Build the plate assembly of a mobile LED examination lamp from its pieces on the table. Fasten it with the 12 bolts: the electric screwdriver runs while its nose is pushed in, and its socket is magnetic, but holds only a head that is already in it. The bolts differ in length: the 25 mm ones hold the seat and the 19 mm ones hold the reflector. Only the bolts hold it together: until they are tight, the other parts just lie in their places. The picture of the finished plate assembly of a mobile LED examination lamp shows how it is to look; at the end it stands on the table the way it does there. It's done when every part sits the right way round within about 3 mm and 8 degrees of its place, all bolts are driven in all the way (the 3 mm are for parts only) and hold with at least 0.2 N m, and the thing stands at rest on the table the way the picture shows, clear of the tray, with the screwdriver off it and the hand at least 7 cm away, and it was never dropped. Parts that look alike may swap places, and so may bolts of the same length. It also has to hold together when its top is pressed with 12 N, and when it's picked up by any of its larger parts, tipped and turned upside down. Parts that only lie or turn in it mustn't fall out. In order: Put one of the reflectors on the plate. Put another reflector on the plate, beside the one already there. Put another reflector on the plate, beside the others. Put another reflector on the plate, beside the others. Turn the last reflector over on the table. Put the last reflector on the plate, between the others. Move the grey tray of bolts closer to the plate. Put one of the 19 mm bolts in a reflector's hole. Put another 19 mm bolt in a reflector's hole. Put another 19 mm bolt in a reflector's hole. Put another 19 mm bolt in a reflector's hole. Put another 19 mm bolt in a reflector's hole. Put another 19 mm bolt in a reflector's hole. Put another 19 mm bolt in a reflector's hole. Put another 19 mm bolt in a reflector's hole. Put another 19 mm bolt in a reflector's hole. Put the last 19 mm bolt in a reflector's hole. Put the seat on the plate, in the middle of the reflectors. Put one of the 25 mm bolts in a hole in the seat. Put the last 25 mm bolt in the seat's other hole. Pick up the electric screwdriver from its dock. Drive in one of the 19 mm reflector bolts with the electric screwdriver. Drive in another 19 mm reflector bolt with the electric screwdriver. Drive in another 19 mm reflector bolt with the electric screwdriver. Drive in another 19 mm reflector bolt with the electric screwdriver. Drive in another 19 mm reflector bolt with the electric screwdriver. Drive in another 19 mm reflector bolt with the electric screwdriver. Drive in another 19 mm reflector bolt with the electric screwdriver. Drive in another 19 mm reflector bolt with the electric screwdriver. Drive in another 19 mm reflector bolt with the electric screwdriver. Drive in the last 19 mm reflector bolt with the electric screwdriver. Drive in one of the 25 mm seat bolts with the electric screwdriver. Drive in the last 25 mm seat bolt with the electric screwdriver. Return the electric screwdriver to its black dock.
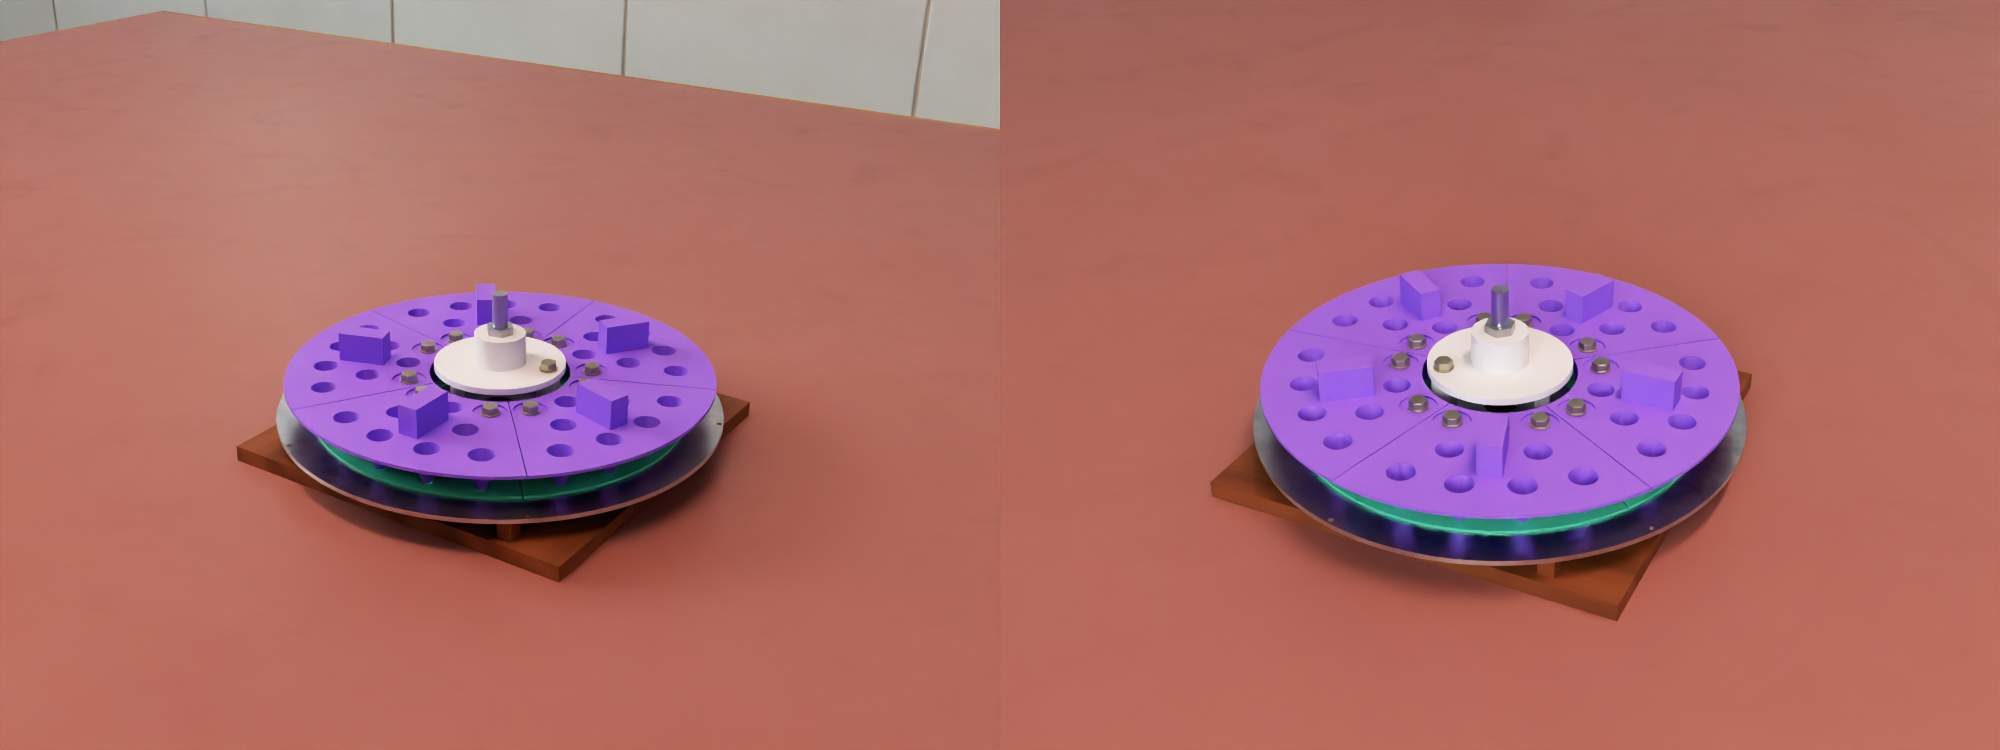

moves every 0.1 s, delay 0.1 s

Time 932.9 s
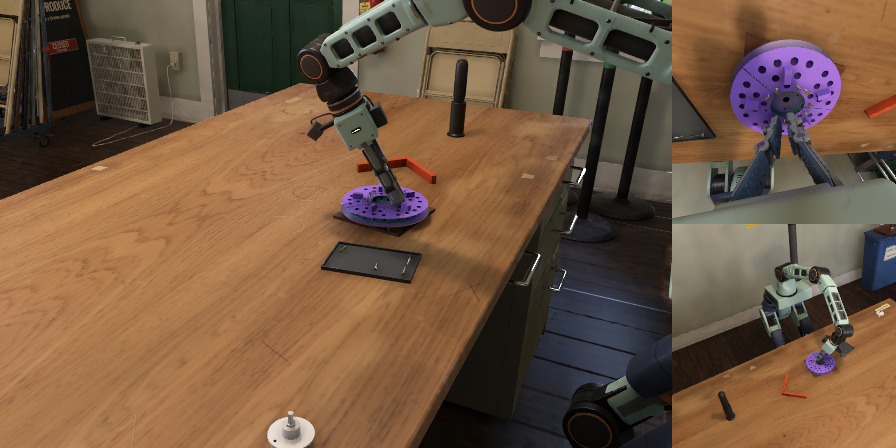C525 R526609531548588499504499600011e555514479

R500488500
R500485498499497501500
R499485496498493503500
R499485494497487505500
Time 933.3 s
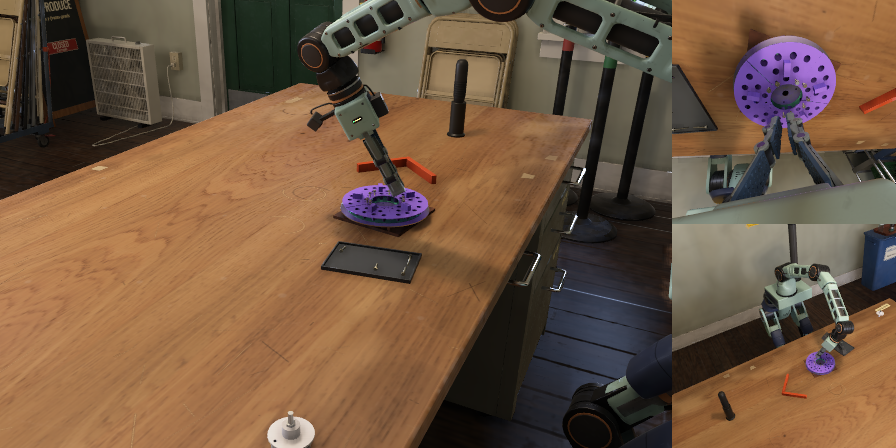C525 R526603530546589501499500600011e556509477

R498486492496482507500
R497489491495479509500
R497491490494476510500
R497491489493474510500e524465496
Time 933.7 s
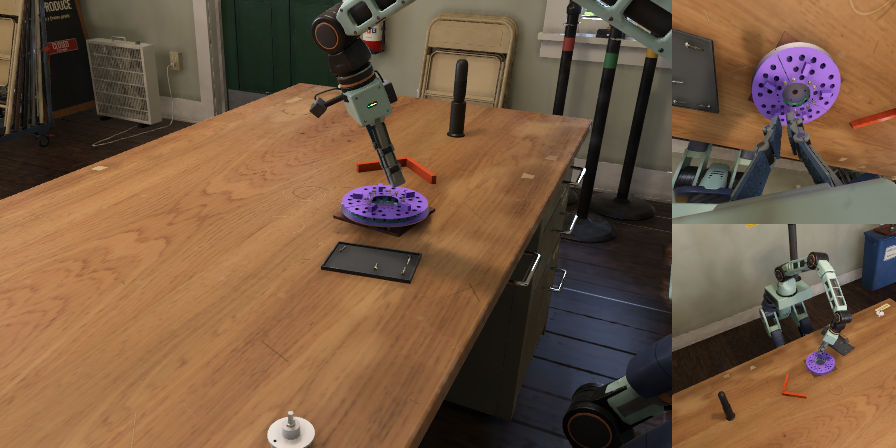C525 R525598526533594506468505594011e563493472

R496492488493475510505
R496493489494476511500
R497493488493475511500
R497492488493475510500
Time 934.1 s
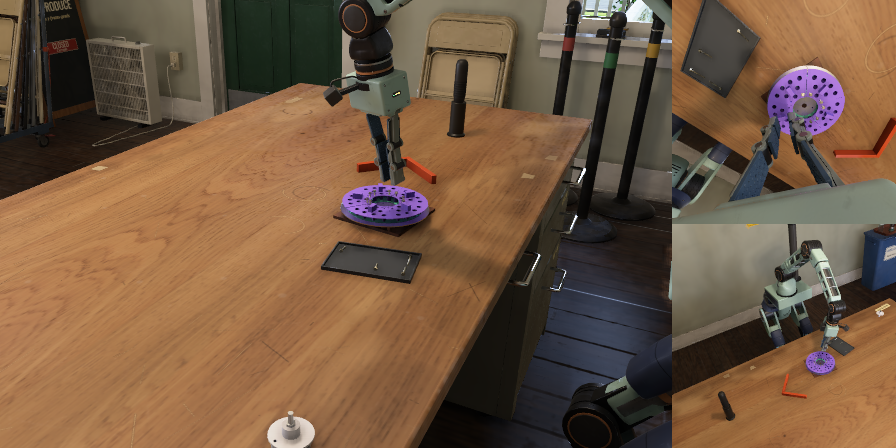C525 R523595520513599505430505571016e573481472

R496493489494474509500
R496495488495474508500
R497496488495474506500
R498498488497474503500
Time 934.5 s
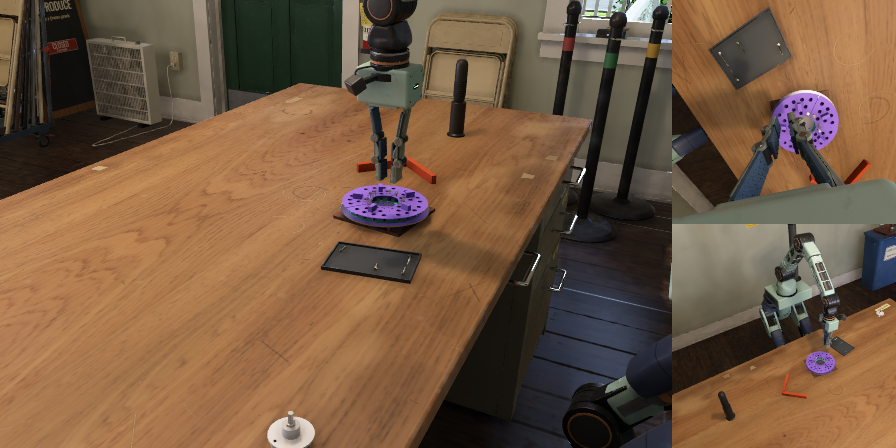C525 R522592515501600501407501538016e582474474

R498499488498473501500
R497500487499472500500
R497500488500472500506
R497500488500472500500
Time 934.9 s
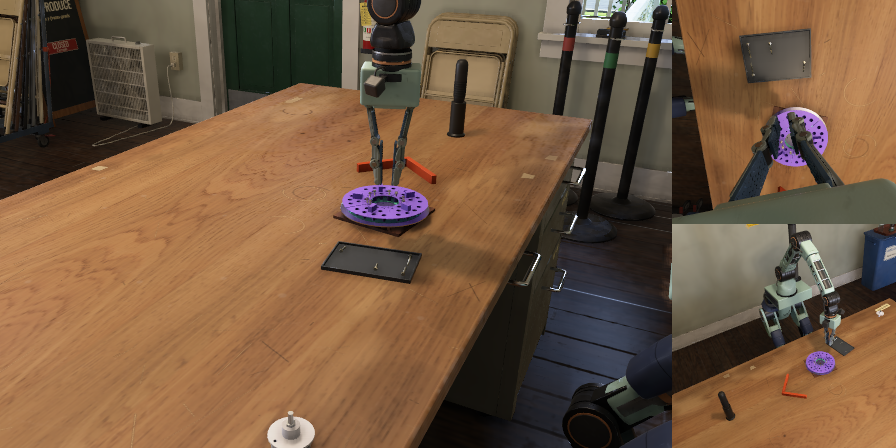C525 R521593510500600500400500501017e584473475

R498500487500472500500
R498501487500472500500
R498502487500472500500
R497503488499473500500
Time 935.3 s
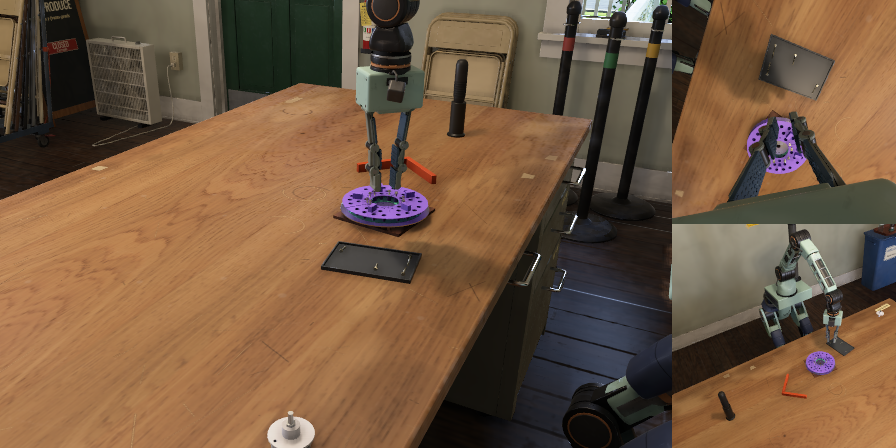C525 R520593505500600501409501459022e585472475

R497503488499472500500
R497503487500472500500
R497502487500473500500
R498501487500472500500
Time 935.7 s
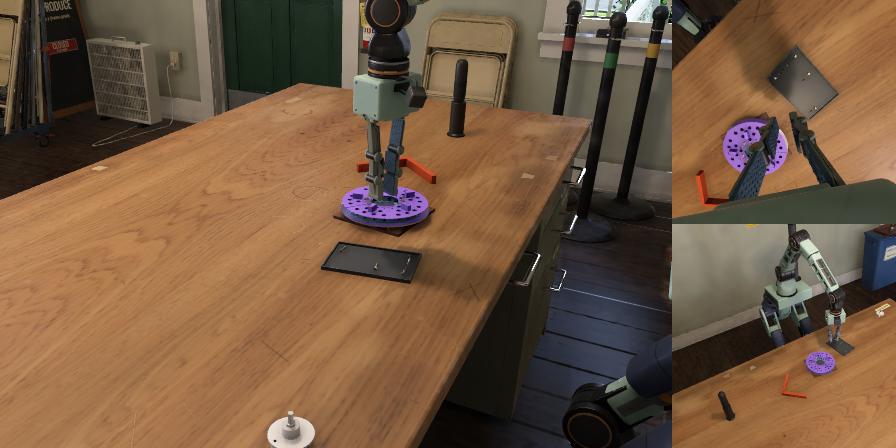C525 R518594499500600500434500425022e586472476

R499502488500472500500e502501506
R498502488500472500500
R497503488500473500500
R497504487500473500500
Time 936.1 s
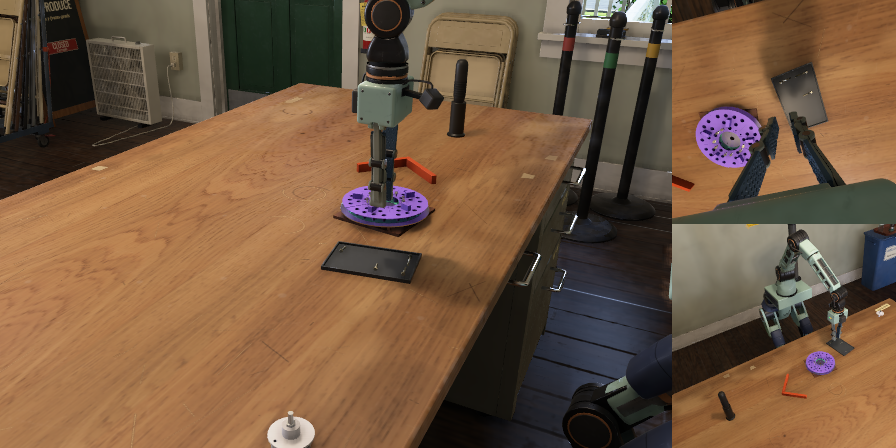C525 R517595493500600501476501403022e586473478

R498505488500473499500
R498505489501473497500
R497506489503475495500
R498507489506476491500
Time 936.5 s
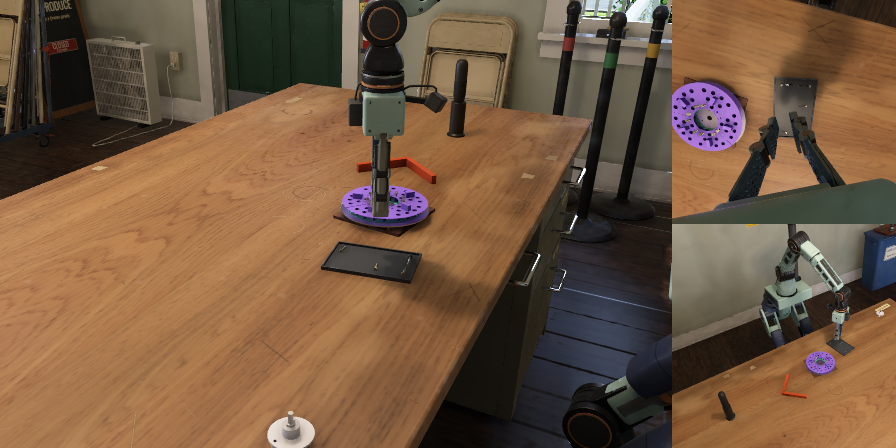C525 R516597489504600503511503401022e584475479

R498507490509478489500
R498508491511479487500
R498508492512480485500
R498508492513480484500
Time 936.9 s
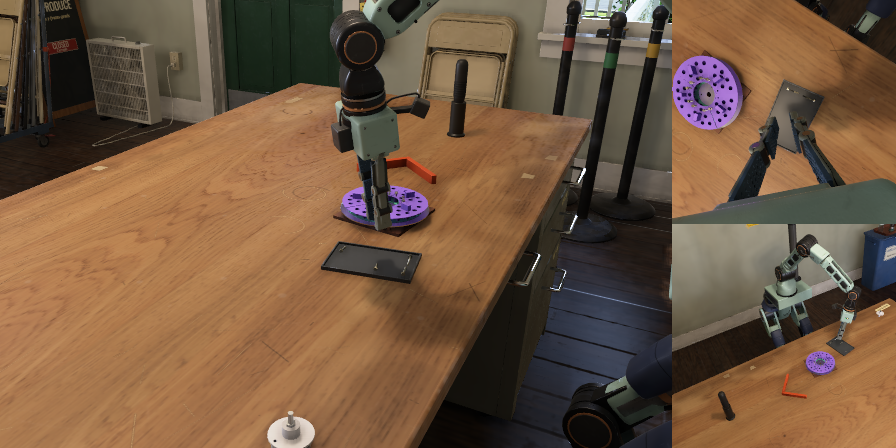C525 R515601485519596522544512411022e573481472

R499508491513481485500
R499508491513481485500
R499508491513480485500
R498509491513480485500
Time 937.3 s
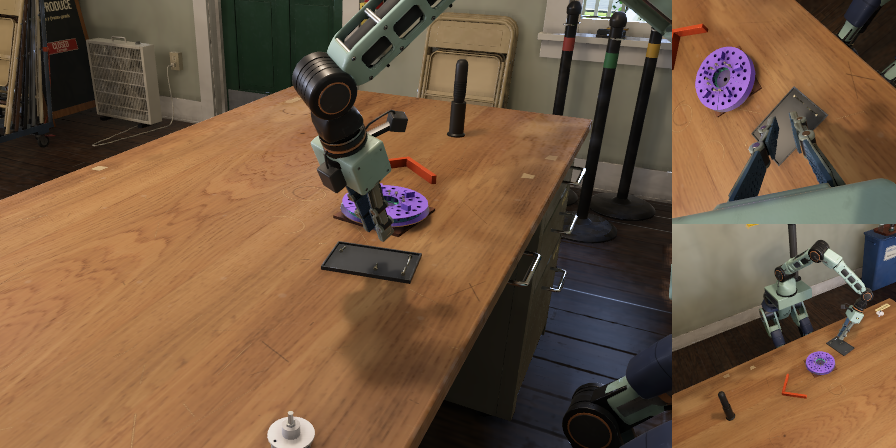C525 R515604481530583547571513431022e561491460

R498509491513480485500
R498510492512480485500
R499510493511482487500
R499510494510485489500
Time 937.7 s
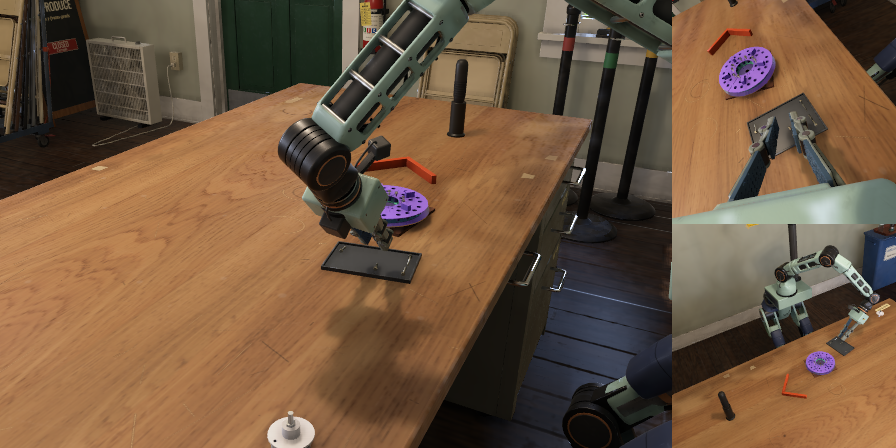C525 R514608478530566569590506456022e554502448

R499509495508489492500
R499508497505493495500
R499506498502496497500
hold
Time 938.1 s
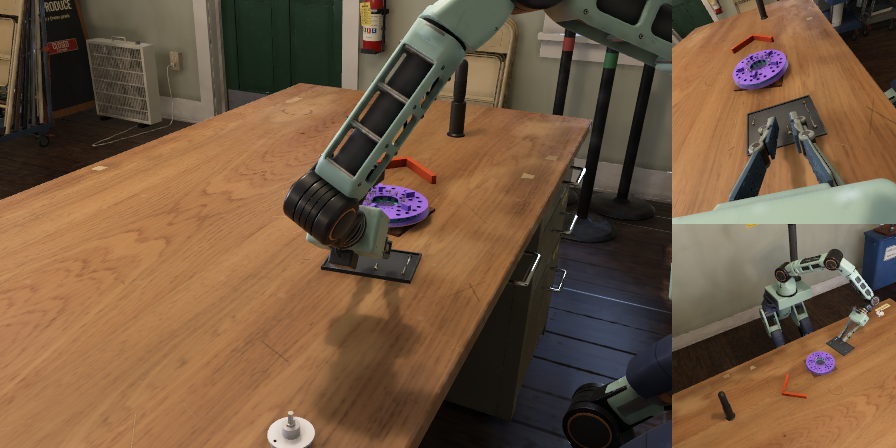C525 R513611476527557578595500468022e551508443

R500501500
hold
hold
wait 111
R500502500
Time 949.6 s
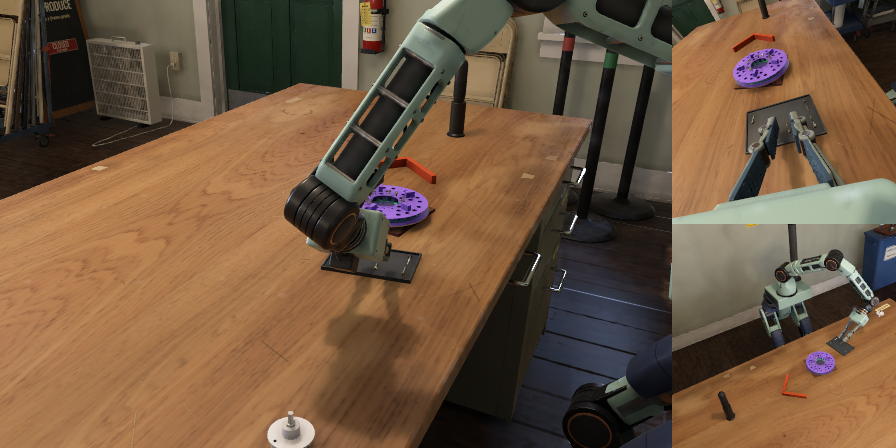C525 R513612476526557578595500468022e551508443

R500504499500499500492
R501506499500498500500e499502502
R502507499500497500500
R502508500
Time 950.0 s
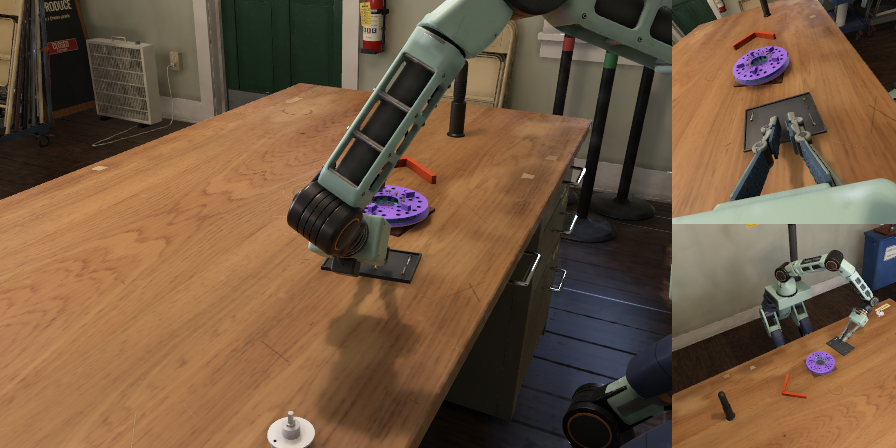C525 R514614476524557578596500470014e551509443

R501507500500499500500
R500505500
R500504500
R500503500
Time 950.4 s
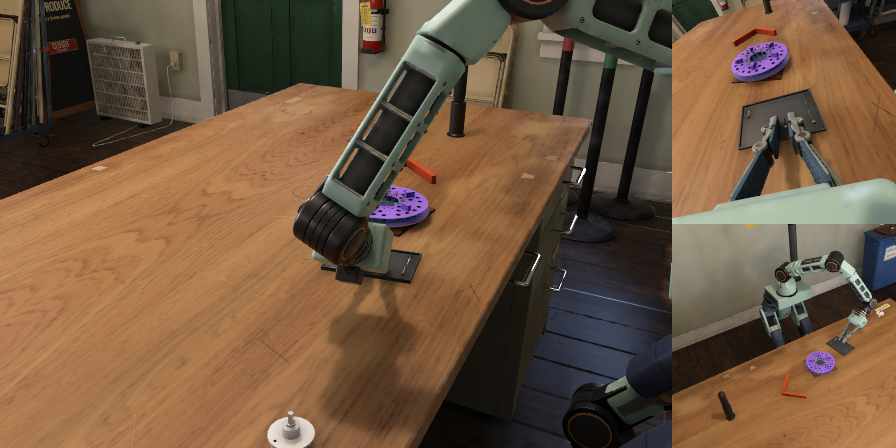C525 R514617476524557579596500471014e550510443

R500502500
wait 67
R500502500500500500493
hold
R500502500499500500496
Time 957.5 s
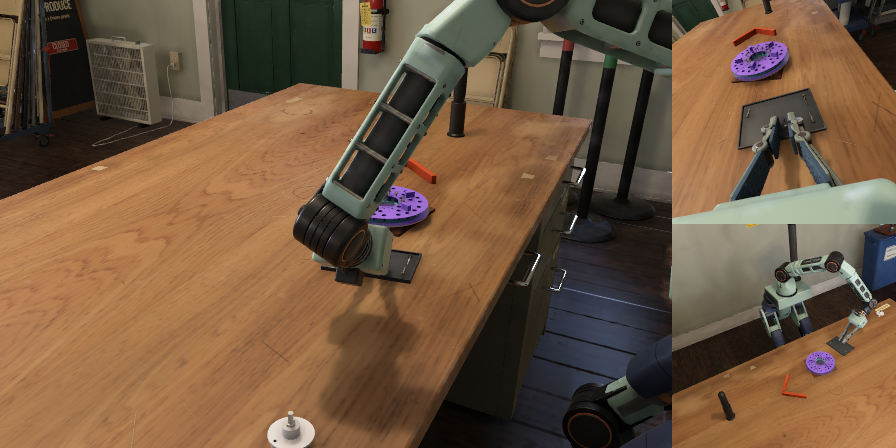C525 R514617476524557579596500471006e550510443

hold
hold
R500501500500500500497
hold
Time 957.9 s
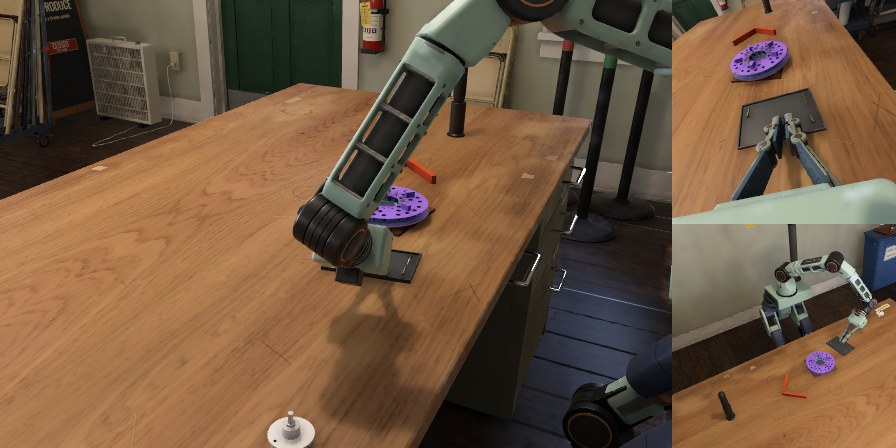C525 R514617476524557579596500471006e550510443

hold
hold
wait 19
R500499500
R500495500
